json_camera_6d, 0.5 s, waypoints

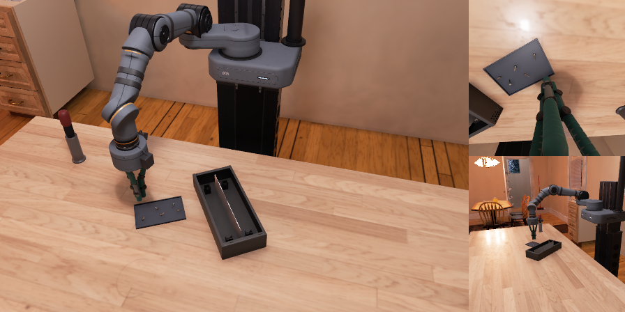R -287 118 1172, 1 76 64, -86 33 -39, 5. Base. Camera 886, -1 -77 -64
{"arm": {"position": [-0.287, 0.118, 1.172], "rotation": [0.510, 0.551, -0.660, -0.860, 0.333, -0.387], "gripper": 0.005}, "base": [0.000, 0.000, 0.000]}

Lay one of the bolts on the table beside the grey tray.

{"arm": {"position": [-0.296, 0.115, 1.184], "rotation": [0.989, 0.092, -0.119, -0.151, 0.636, -0.757], "gripper": 0.000}, "base": [0.000, 0.000, 0.000]}
